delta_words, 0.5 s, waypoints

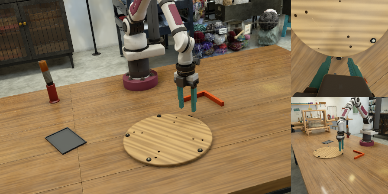R 100 579 1049, 0 100 0, -76 0 66, 44. Camera 634, -5 45 89, 99 10 0

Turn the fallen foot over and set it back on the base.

R right 15 down 26 away 16 tipnear 16 cw 8 tipleft 15 close 18
